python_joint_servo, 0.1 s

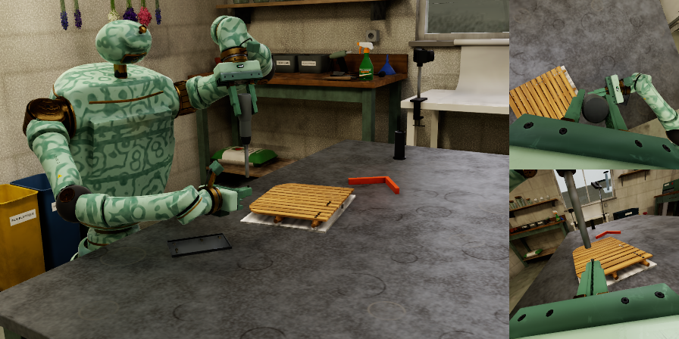R joints 70 16 -52 66 146 -71 120, 609 47 869, -9 99 -11, 100 9 0, 2. L joints 125 19 -75 82 126 -117 82, 615 54 1082, 39 -15 -91, -35 -94 0, 34. Torso joints 175. Base. Camera 1631 -921 1314, -69 68 -26, 71 71 -4
right.servo_j([1.220, 0.287, -0.901, 1.157, 2.555, -1.246, 2.100])
right.gripper.move(0.002)
left.servo_j([2.176, 0.339, -1.301, 1.438, 2.202, -2.041, 1.437])
left.gripper.move(0.034)
torso.move(0.175)
base.move(0.000, 0.000, 0.000)

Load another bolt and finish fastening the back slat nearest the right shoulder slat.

right.servo_j([1.226, 0.293, -0.902, 1.170, 2.553, -1.241, 2.111])
right.gripper.move(0.000)
left.servo_j([2.177, 0.339, -1.301, 1.438, 2.203, -2.042, 1.438])
left.gripper.move(0.024)
